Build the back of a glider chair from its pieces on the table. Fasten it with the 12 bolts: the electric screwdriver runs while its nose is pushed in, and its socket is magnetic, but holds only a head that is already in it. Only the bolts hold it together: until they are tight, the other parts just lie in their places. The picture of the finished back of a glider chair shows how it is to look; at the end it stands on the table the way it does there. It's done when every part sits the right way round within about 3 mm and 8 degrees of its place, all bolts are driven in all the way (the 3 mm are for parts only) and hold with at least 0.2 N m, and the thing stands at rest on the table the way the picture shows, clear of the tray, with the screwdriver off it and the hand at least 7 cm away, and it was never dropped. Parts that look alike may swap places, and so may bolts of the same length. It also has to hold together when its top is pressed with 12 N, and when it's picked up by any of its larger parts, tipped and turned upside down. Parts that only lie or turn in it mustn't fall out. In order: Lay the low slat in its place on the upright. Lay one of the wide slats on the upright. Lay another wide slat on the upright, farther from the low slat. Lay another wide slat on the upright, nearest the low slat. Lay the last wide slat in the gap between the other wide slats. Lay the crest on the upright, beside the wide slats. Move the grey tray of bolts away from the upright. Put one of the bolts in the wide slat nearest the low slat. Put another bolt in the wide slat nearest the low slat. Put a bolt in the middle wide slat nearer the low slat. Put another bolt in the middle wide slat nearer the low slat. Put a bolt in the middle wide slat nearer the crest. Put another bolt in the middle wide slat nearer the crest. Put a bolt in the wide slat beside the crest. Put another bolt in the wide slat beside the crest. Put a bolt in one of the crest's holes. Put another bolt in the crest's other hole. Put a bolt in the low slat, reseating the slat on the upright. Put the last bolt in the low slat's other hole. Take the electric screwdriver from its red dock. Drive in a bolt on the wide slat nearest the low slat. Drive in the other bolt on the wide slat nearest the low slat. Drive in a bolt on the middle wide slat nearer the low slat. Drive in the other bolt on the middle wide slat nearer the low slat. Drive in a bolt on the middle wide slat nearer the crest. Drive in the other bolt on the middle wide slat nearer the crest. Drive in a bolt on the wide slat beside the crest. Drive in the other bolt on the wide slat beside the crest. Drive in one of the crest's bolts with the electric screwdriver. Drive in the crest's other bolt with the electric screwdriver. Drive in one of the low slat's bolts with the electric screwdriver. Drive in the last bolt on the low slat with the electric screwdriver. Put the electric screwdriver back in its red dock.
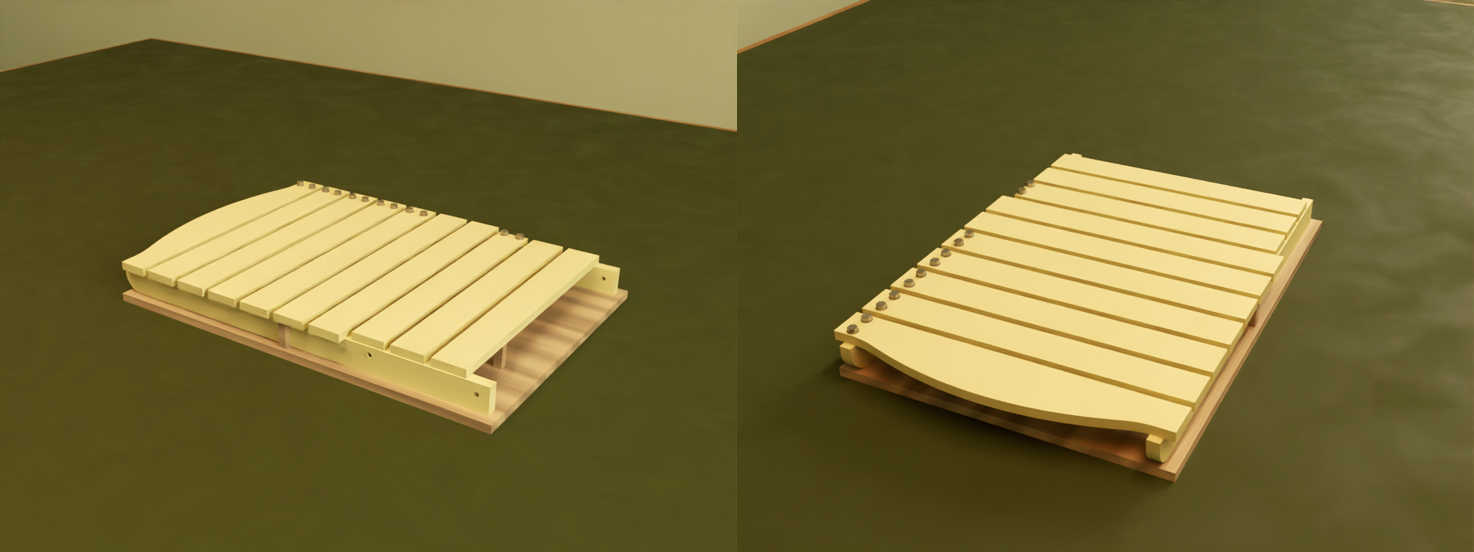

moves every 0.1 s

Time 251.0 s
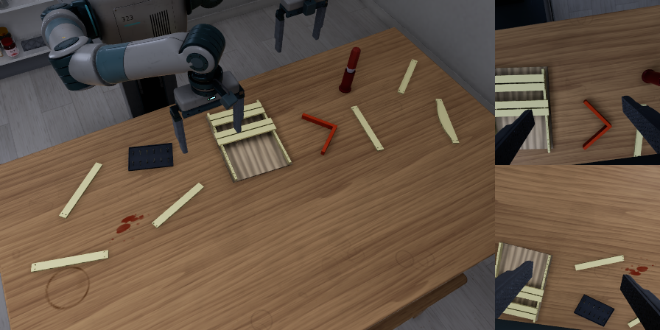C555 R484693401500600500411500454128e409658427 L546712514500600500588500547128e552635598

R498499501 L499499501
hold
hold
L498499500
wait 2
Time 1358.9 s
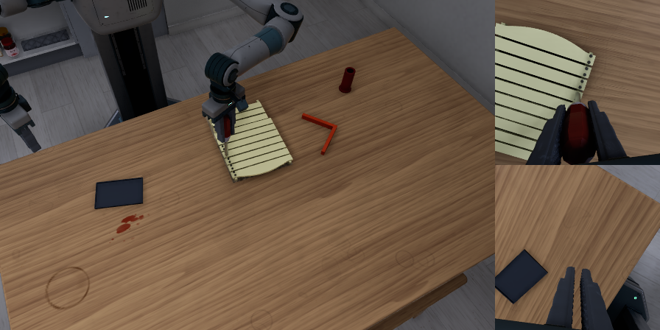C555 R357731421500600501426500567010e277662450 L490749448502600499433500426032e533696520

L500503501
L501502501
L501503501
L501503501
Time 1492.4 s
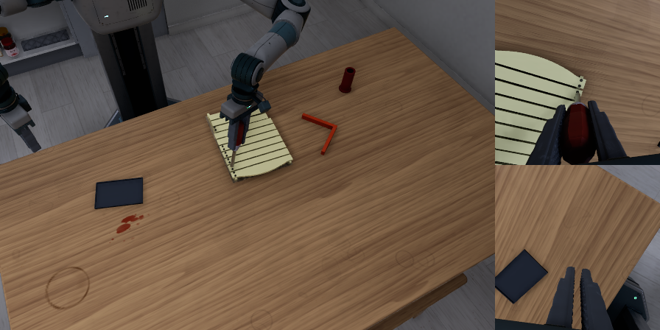C555 R357731421500600501426500567010e277662450 L497748440490598484435482427032e539694527

L486498532504500497500e505496507
L484499534504500497500
L483499534504501497500
L483500536504501498500
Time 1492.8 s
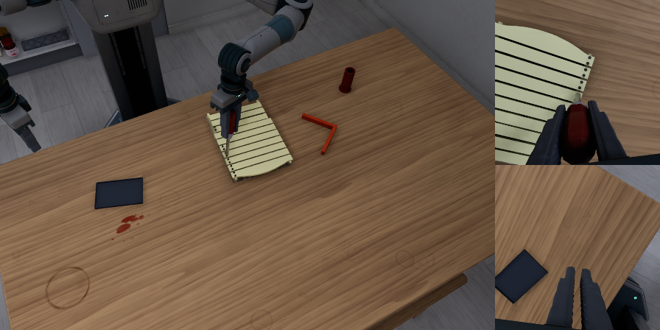C555 R357731421500600501426500567010e277661450 L491748452494599488433487426032e541693530

L483500537504500498500
L483499539504500498500
L484497538503500498500
L484497536503500498500
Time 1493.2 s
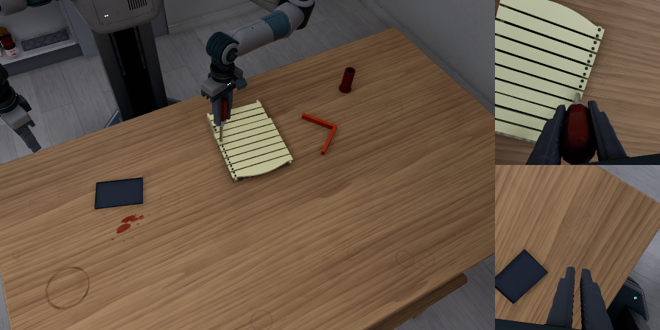C555 R357731421500600501426500567010e277661450 L485748465497600492433492426032e543693533

L484497534503500498500
L485498531503500498500
L487498528503500498500
L489498524503500498500
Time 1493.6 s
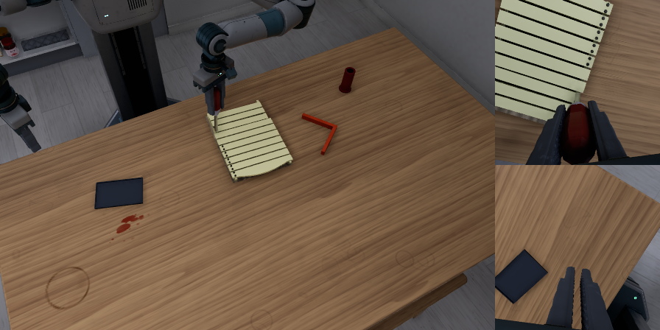C555 R357731421500600501426500567010e277661450 L480748475500600495433497426032e544693534

L490498520503500498500
L492498514502500498500
L495498509502500499500
hold
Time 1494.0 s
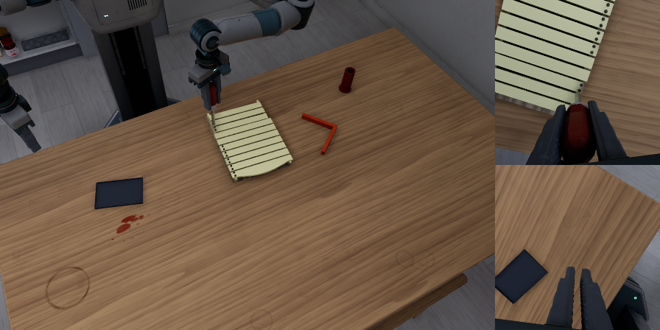C555 R357731421500600501426500567010e277661450 L478748480502600498433500426032e543693533

hold
hold
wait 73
L500499499
L501500496
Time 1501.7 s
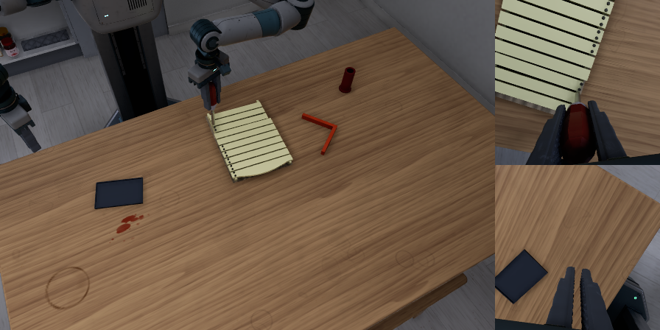C555 R357731421500600501426500567010e277661450 L478748480502600498433500426032e543693533

L502500494
L503500495
L502500497
L501500499
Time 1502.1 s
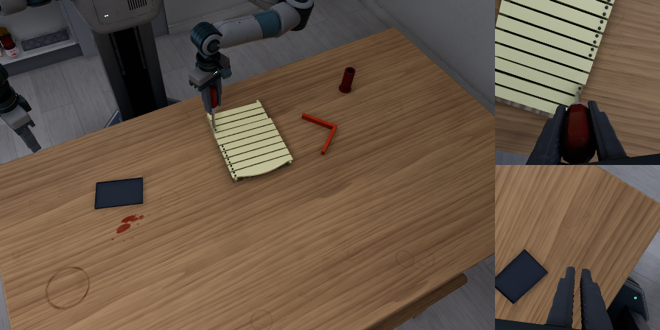C555 R357731421500600501426500567010e277661450 L478749478502600499433500426032e542694532

L501500500
L501501501
hold
L500500501
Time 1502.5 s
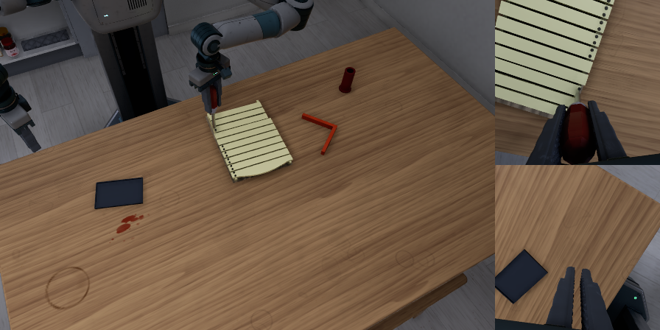C555 R357731421500600501426500567010e277661450 L478749477502600498433500426032e542694532

hold
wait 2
L501500501
hold
L501499502
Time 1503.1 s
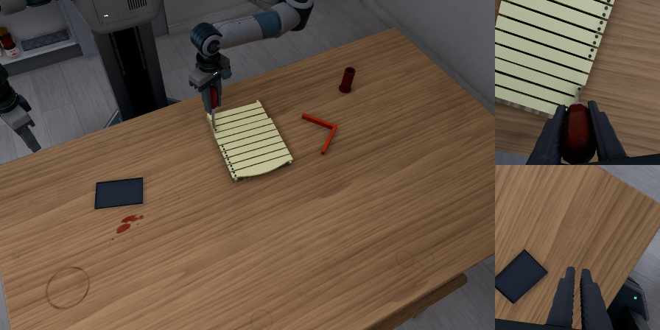C555 R357731421500600501426500567010e277661450 L478749477502600499433500426032e542694532

hold
hold
L500500502500500499500
hold
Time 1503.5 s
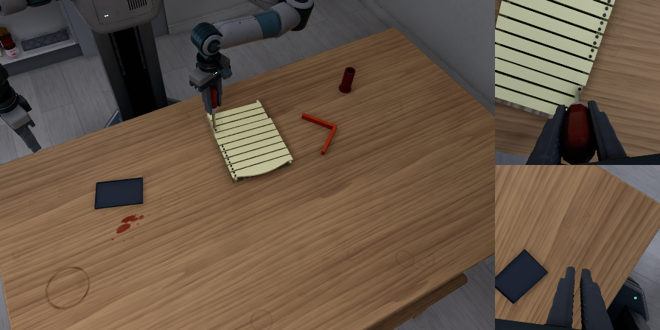C555 R357731421500600501426500567010e277661450 L478749477502600498433500426032e542694532

L500499501
L501499501
hold
L501500502
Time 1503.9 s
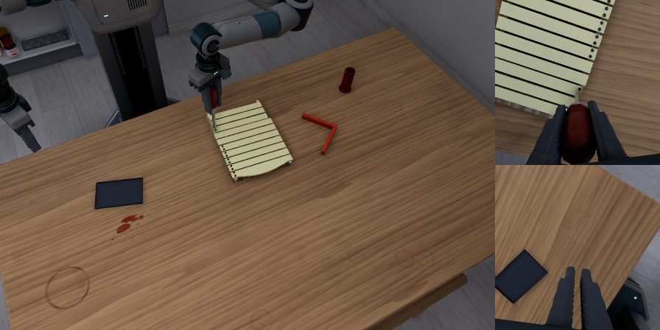C555 R357731421500600501426500567010e277661450 L478749477502600499433500426032e542694532

hold
hold
hold
hold
hold
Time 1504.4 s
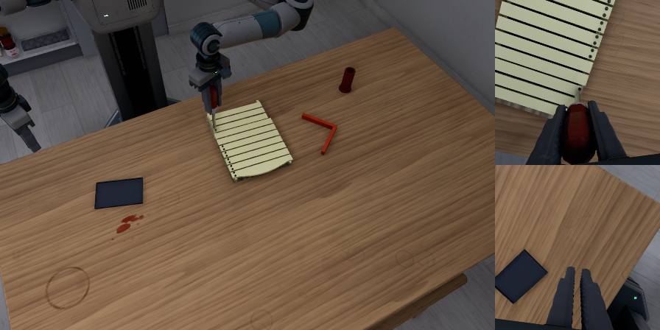C555 R357731421500600501426500567010e277661450 L478749477502600498433500426032e542694532

Le493527499
hold
hold
hold
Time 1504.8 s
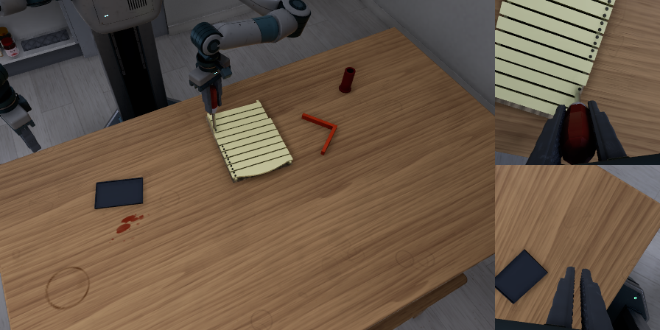C555 R357731421500600501426500567010e277661450 L478749477502600498433500426032e541700532

hold
hold
hold
hold
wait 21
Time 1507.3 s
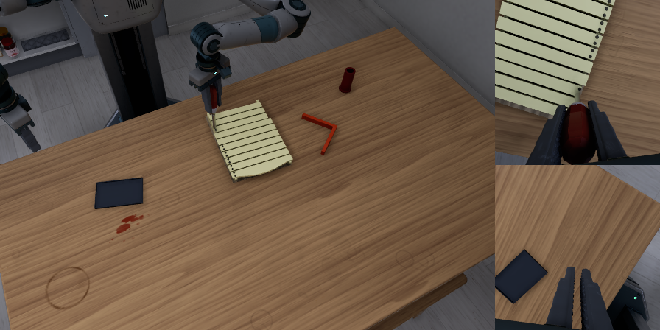C555 R357731421500600501426500567010e277661450 L478749477502600498433500426032e541700532

L500501501
L500502502
hold
L500502502
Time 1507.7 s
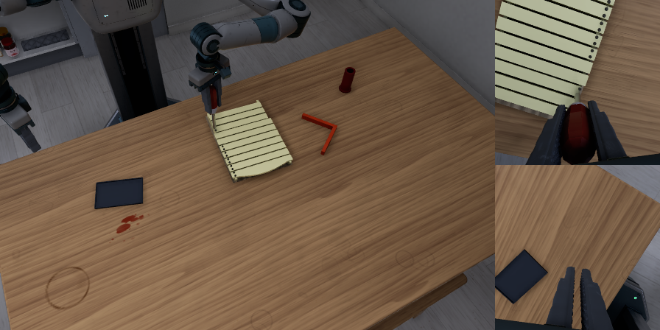C555 R357731421500600501426500567010e277661450 L478749477503600498433500426032e541701532

hold
L500502502
hold
L500503503
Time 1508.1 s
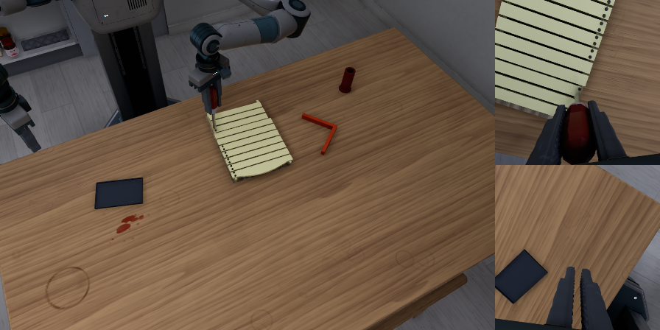C555 R357731421500600501426500567010e277661450 L478749477503600498433500426032e540701532

hold
hold
hold
hold
hold
L500503502
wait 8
L500503503
hold
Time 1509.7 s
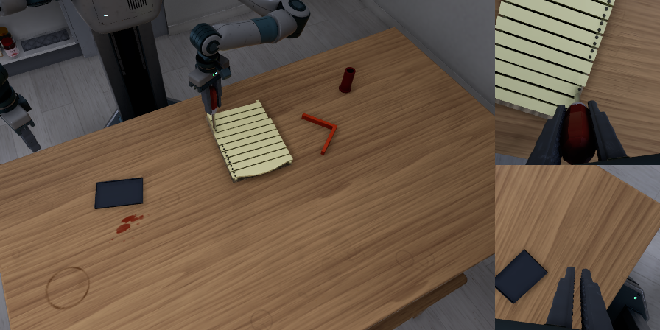C555 R357731421500600501426500567010e277661450 L478750477503600498433500426032e540701532

hold
hold
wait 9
Le492523500
hold
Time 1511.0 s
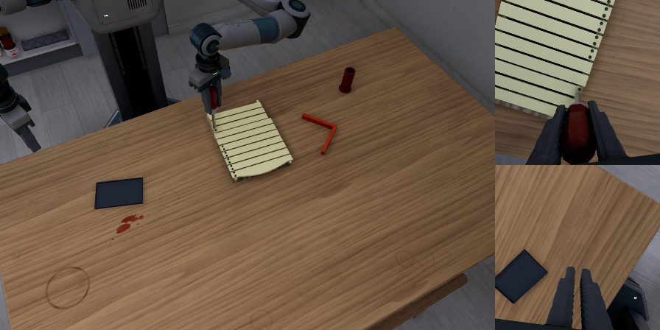C555 R357731421500600501426500567010e277661450 L478750477503600497433500426032e540703532

hold
hold
hold
hold
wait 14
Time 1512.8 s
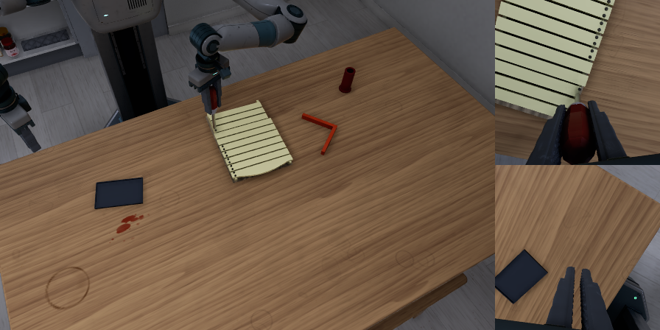C555 R357731421500600501426500567010e277661450 L478750477503600497433500426032e539706532

hold
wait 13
L501501503e502495500
L501500502e504490499
L500499502e504487499
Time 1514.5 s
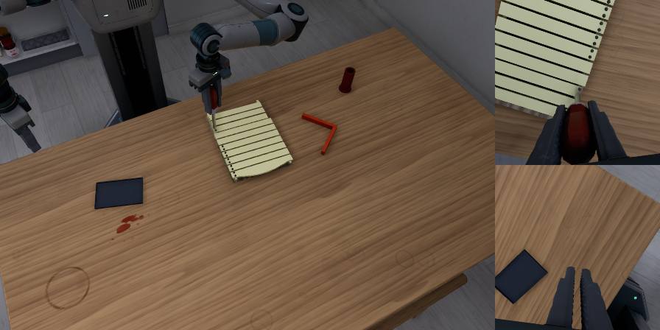C555 R357732421500600501426500567010e277661450 L478749477502600497433500426032e539704532

L500497503e503487498
L500495504e503486499
L500495505e504486500
L499495506e504486500
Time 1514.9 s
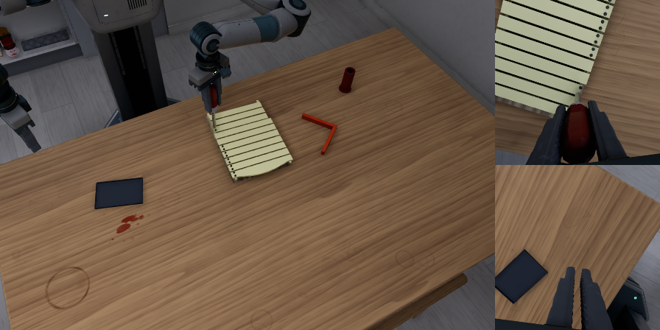C555 R357731421500600501426500567010e277661450 L478748478503600499433501426032e541700532

L498495506e504487501
L498495506e504487501
L499497505e504488501
L500498504e503489501
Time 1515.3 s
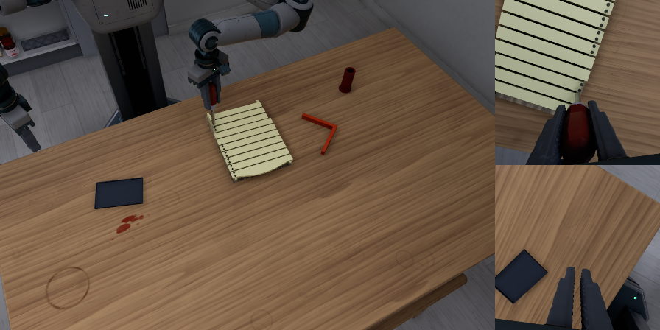C555 R357731421500600501426500567010e277661450 L478748480503600499433501426032e542695532

hold
hold
hold
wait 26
L501499498
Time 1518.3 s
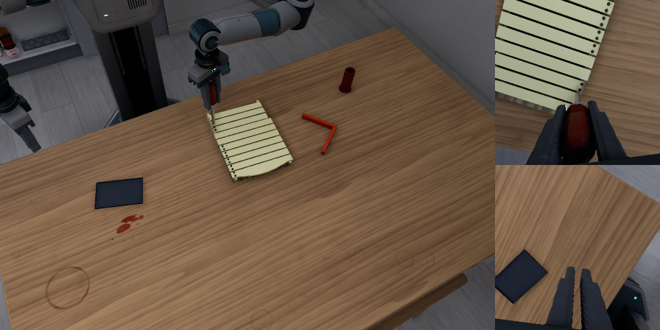C555 R357731421500600501426500567010e277661450 L478748480502600499433501426032e543693533

L501500496
L501501494
L501501495
L501501497
